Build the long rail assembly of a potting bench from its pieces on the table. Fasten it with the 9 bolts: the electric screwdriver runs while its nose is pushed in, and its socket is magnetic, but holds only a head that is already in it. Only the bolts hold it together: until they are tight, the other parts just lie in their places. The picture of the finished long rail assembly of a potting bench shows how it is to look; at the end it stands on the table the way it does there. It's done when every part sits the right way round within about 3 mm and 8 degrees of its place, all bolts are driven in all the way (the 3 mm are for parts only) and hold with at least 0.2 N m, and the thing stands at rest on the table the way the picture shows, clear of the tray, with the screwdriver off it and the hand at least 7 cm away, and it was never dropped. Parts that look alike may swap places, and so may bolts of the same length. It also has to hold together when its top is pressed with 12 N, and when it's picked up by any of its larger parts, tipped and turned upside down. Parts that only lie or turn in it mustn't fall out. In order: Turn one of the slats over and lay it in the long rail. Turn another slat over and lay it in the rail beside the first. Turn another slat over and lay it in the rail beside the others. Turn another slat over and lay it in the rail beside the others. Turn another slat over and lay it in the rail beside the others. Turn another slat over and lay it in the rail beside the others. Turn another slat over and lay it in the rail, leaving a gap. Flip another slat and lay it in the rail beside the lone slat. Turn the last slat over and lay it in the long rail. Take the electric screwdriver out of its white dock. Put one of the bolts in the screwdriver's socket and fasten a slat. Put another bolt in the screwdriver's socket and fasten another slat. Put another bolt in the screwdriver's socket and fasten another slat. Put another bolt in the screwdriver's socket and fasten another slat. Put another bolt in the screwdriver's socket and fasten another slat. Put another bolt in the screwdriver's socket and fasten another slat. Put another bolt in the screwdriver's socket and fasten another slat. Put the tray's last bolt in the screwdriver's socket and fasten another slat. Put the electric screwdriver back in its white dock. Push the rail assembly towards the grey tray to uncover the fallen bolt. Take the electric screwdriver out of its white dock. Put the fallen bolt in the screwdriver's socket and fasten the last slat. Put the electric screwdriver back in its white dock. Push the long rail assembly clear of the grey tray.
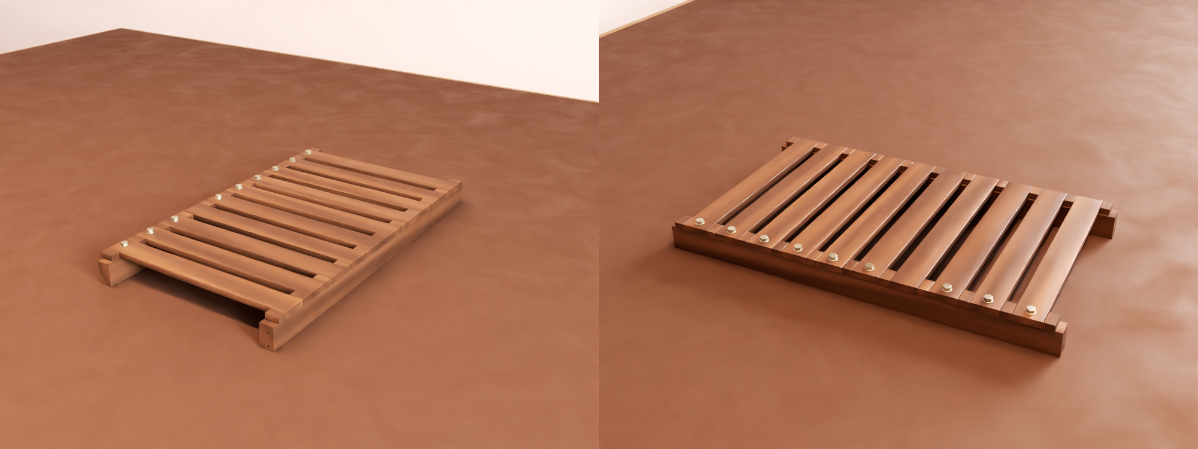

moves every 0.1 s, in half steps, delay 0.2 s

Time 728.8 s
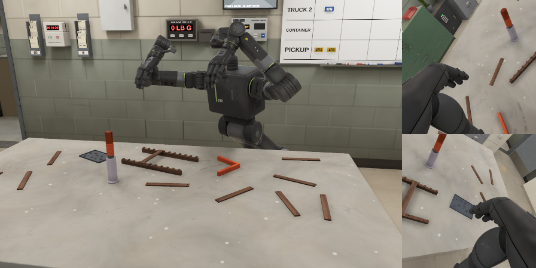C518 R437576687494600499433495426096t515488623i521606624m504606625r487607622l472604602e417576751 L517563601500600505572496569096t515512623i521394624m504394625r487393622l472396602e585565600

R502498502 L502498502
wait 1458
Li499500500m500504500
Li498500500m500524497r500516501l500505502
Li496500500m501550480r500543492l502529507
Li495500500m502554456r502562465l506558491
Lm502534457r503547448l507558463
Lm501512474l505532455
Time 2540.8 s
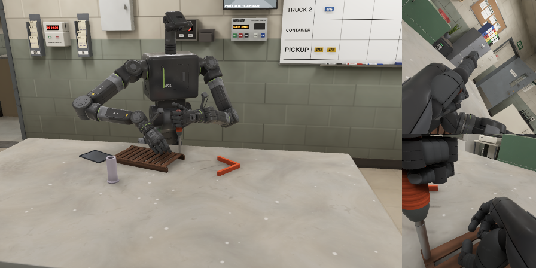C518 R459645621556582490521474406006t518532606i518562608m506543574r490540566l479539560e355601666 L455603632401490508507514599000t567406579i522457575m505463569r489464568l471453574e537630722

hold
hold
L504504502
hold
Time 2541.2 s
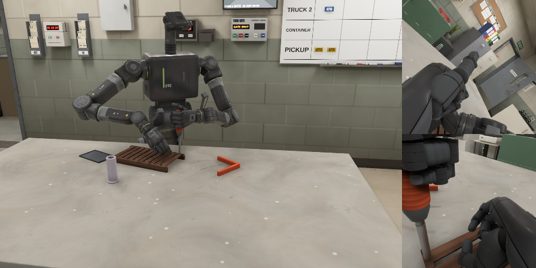C518 R459645621556582490521474406006t518532606i518562608m506543574r490540566l479539560e355601666 L455603632401490508507514599000t567406579i522457574m505463569r489464567l471453574e537630722

hold
hold
L504506500
hold
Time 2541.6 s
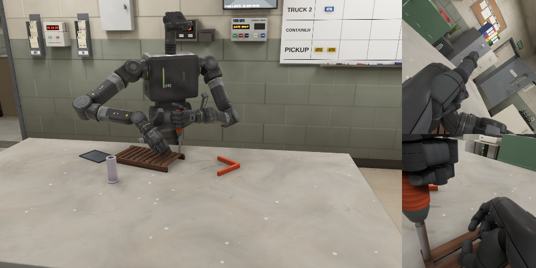C518 R459645621556582490521474406006t518532606i518562608m506543574r490540566l479539560e355601666 L455603632401490508507514599000t567406579i522457574m505463569r489464567l471453574e537631722

hold
hold
hold
hold
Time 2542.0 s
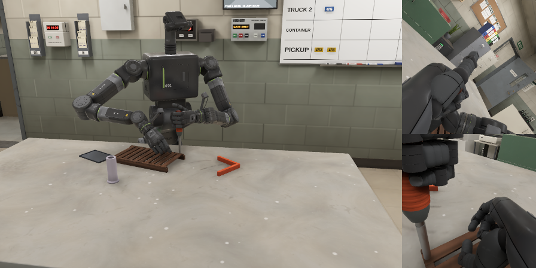C518 R459645621556582490521474406006t518532606i518562608m506543574r490540566l479539560e355601666 L455604632401490508507514599000t567406579i522457574m505463569r489464567l471453574e537631722

hold
L504506502
hold
hold
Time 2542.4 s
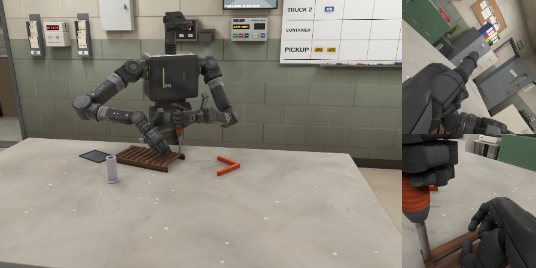C518 R459645621556582490521474406006t518532606i518562608m506543574r490540566l479539560e355601666 L455604632401490508507514599000t567406579i522457574m505463569r489464567l471453574e537631722

hold
hold
hold
hold
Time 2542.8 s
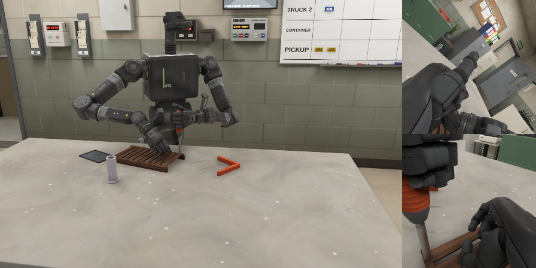C518 R459645621556582490521474406006t518532606i518562608m506543574r490540566l479539560e355601666 L455604632401490509507514599000t567406579i522457574m505463569r489464567l471453574e537631722

L502506500
hold
hold
hold
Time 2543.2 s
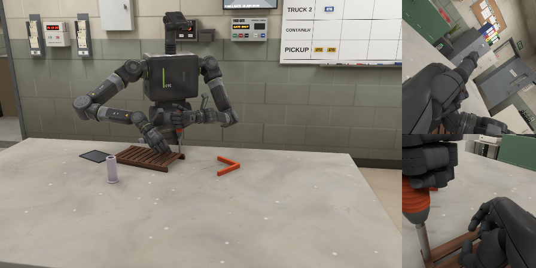C518 R459645621556582490521474406006t518532606i518562608m506543574r490540566l479539560e355601666 L455604632401490508507514599000t567406579i522457574m505463568r489464567l471453574e537631722

hold
hold
hold
hold
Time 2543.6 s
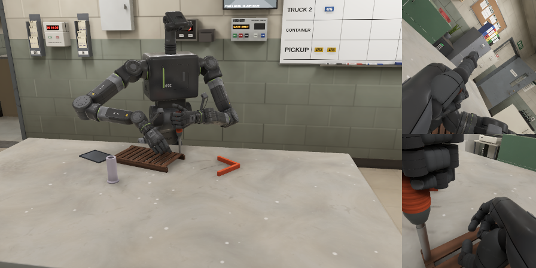C518 R459645621556582490521474406006t518532606i518562608m506543574r490540566l479539560e355601666 L455604632401491508507514599000t567406579i522457574m505463568r489464567l471453574e537631722

hold
L504504502
Ll500501498
Lm500499495r500499496
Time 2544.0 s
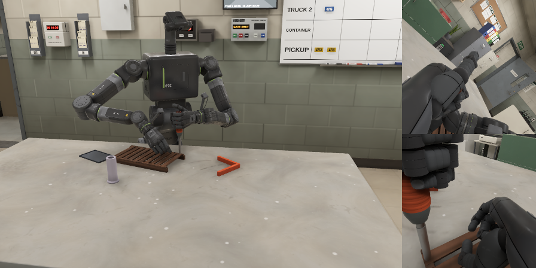C518 R459645621556582490521474406006t518532606i518562608m506543574r490540566l479539560e355601666 L455604632401491508507514599000t568406579i522457574m505463568r489464567l471453575e537631722

Le423534519
hold
hold
hold
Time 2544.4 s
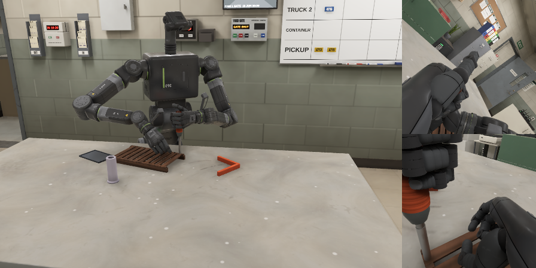C518 R459645621556582490521474406006t518532606i518562608m506543574r490540566l479539560e355601666 L455604632401491509507514599000t568406579i522457574m505463568r489464567l471454574e532633723

Lm500499494r500500496
R502498500
hold
hold
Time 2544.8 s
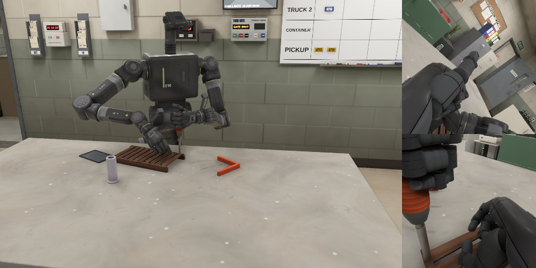C518 R459645621556582490521474406006t518532606i518562608m506543574r490540566l479539560e355601666 L455604632401491508507514599000t568406579i522457574m505464568r489464567l471454574e527635724

hold
hold
hold
hold
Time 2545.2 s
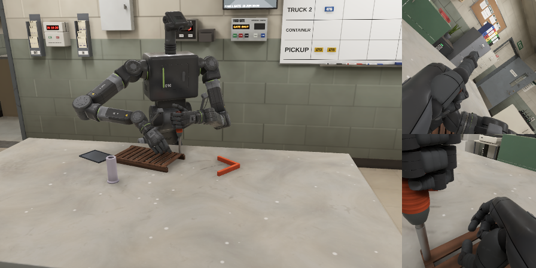C518 R459645621556582490521474406006t518532606i518562608m506543574r490540566l479539560e355601666 L455604632401491508507514599000t568406579i522457574m505464567r489465567l471454574e527635724

hold
hold
hold
hold
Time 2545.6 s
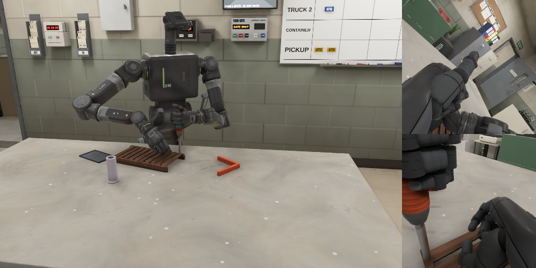C518 R459645621556582490521474406006t518532606i518562608m506543574r490540566l479539560e355601666 L455604632401490509507514599000t568406579i522457574m505464567r489465567l471454574e527635724

hold
hold
R502504500
R502514500 Le512496499
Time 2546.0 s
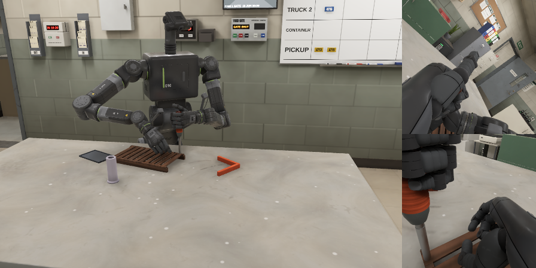C518 R459645621556582490521474406006t518532606i518562608m506543574r490540566l479539560e355601666 L455604632401490509507514599000t568406579i522457574m505464567r489465567l471454574e527635724

R502524500 L502502500e520494498
R502526502 L502500500e523492497
R502524502500502500500 L504500502e520494498
R502516500 L504500502e518494498
